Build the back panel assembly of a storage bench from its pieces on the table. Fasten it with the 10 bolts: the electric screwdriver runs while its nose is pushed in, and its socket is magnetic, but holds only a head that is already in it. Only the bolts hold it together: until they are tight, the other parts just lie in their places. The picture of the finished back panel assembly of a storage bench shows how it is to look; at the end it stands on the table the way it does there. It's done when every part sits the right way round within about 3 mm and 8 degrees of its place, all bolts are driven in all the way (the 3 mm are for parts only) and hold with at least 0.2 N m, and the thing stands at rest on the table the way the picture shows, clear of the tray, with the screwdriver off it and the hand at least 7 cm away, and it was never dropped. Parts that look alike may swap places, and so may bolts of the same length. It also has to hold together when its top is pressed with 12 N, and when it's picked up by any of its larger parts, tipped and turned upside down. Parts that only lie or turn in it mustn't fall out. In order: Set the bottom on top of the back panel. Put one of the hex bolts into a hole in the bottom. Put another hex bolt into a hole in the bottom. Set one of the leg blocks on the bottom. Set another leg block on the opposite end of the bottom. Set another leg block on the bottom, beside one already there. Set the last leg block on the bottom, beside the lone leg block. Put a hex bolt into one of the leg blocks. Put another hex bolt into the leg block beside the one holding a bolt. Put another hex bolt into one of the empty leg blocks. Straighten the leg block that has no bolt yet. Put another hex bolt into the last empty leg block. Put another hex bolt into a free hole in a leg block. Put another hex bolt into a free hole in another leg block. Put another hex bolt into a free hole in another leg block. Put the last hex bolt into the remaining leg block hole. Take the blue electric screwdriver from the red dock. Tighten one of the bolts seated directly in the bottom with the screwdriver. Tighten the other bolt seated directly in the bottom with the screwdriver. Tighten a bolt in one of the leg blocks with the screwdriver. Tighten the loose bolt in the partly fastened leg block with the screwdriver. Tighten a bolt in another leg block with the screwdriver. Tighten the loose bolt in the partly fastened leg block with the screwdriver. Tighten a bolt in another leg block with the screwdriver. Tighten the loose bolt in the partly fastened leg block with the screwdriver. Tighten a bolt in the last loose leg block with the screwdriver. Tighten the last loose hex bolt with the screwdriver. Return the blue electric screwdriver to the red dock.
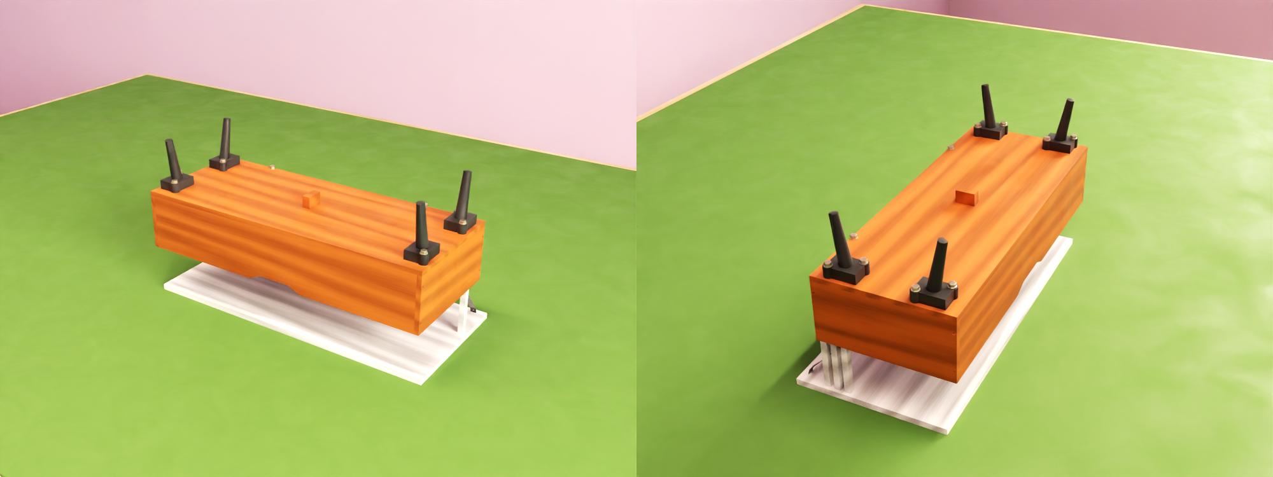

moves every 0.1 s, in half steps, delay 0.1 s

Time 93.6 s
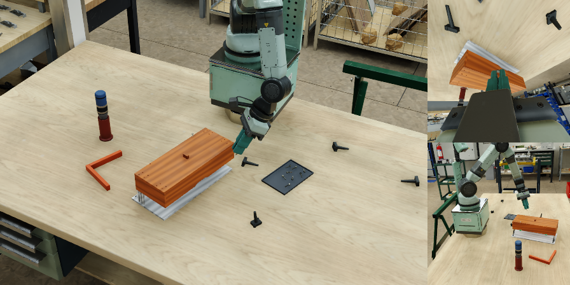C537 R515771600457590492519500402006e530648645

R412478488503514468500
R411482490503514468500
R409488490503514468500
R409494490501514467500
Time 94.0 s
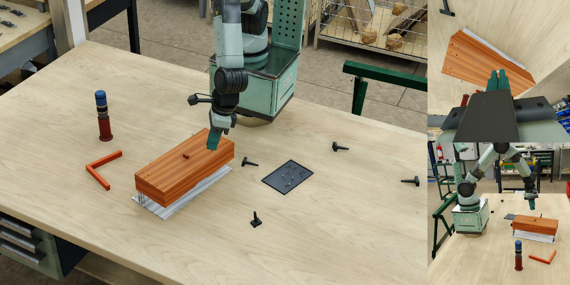C537 R496766598480598498508500400006e505646651

R407496491502514465500
R407498491500514466500
R409502492500514466500
R414506493497514468500
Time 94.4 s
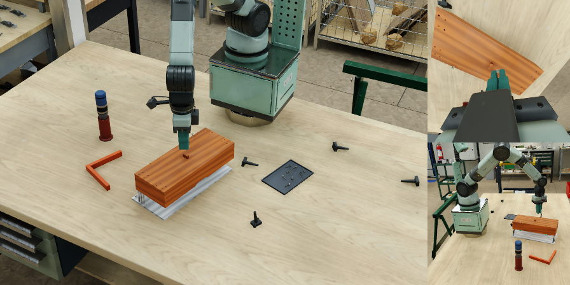C537 R476765596504600500497500400006e481653658

R418514496497514468500
R420520497497514470500
R432528498497512474500
R450534500496510478500
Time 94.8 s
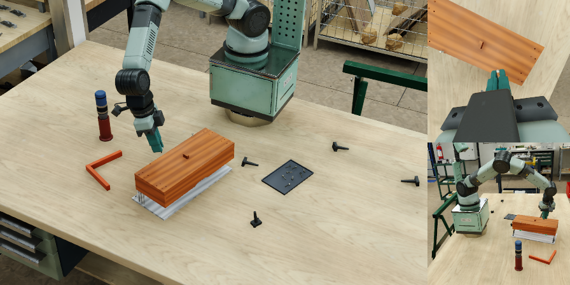C537 R458767595527596497487500401006e463668663

R471534500496508484500
R485528500499506489500
R496516501
R499506502
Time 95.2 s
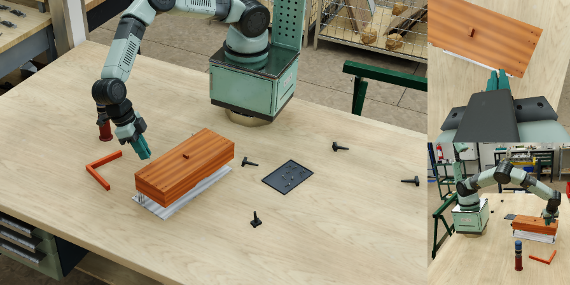C537 R450774595539592493481500402006e456680664

hold
hold
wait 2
R500500500498500499500
hold
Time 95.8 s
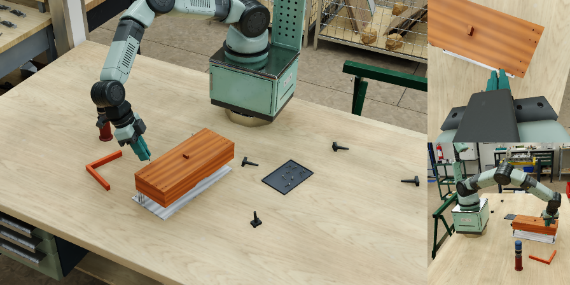C537 R450774595540591493481501402006e455680664

hold
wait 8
R501500498
R503504497
R505510497
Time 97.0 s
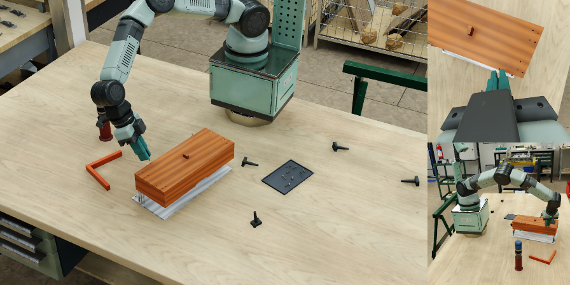C537 R450774595540591492481500402006e455680664

R504510499
R501506498
hold
R498502499
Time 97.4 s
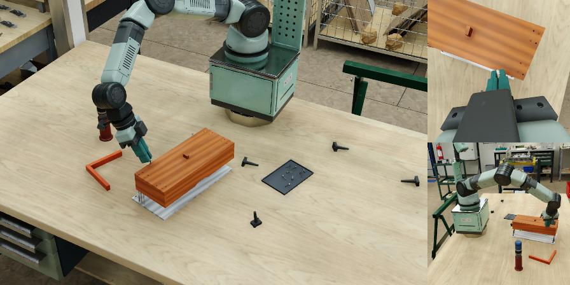C537 R451776595540591492481500402006e455681664

hold
R500504500
hold
R500502500
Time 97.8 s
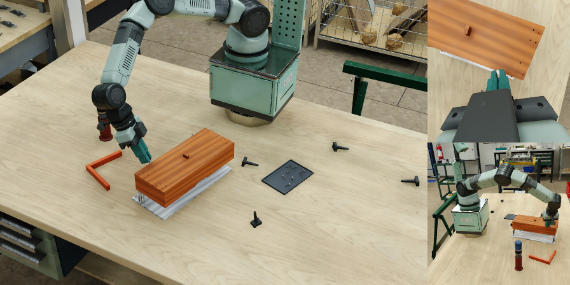C537 R451777595540591492481500402006e455682664

hold
hold
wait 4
R500502500
R500508500
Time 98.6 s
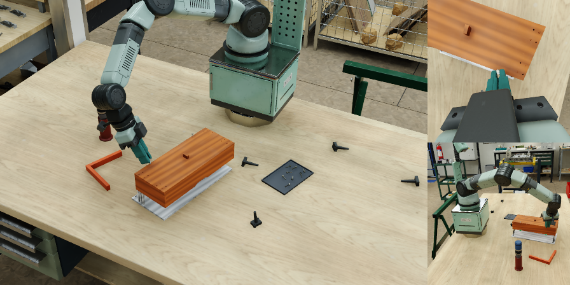C537 R451777595540591492481500402006e455682664

R500508500
hold
R500502500
hold
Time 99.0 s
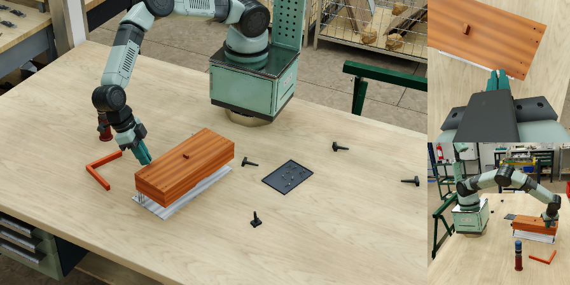C537 R451778595540591492481500402006e455682663

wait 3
R500500500500500500514
R500500500500500500505
hold
hold
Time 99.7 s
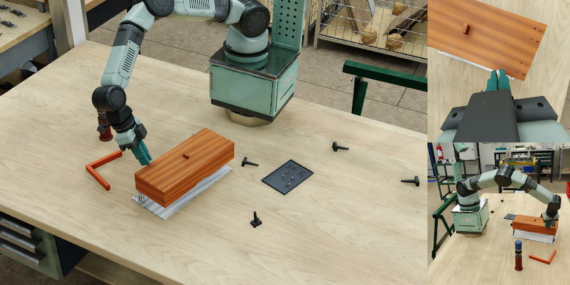C537 R451778595540591492481500402013e455683663

hold
hold
hold
hold
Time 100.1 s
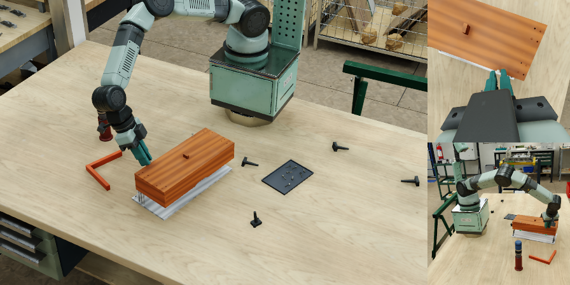C537 R451778595540591492481500402011e455683663

hold
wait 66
R498484501
R491460502500500500533
R501442496501498502500
